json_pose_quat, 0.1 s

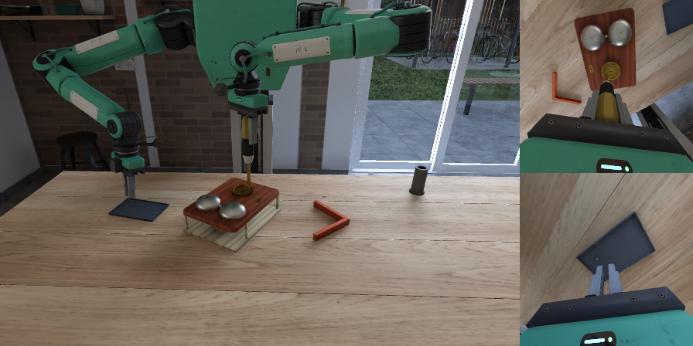R 424 -337 55, 9 -6 -99, 66 75 1, 10. L 438 24 238, 0 1 -100, -75 -66 -1, 28. Base. Camera 1284 92 537, -90 -4 -43, -4 100 -1
{"right": {"position": [0.424, -0.337, 0.055], "rotation": [0.055, 0.350, 0.935, -0.014], "gripper": 0.010}, "left": {"position": [0.438, 0.024, 0.238], "rotation": [0.003, -0.912, 0.409, -0.001], "gripper": 0.028}, "base": [0.000, 0.000, 0.000]}

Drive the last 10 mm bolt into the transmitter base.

{"right": {"position": [0.420, -0.337, 0.054], "rotation": [0.047, 0.422, 0.905, -0.017]}, "left": {"position": [0.438, 0.024, 0.239], "gripper": 0.000}}
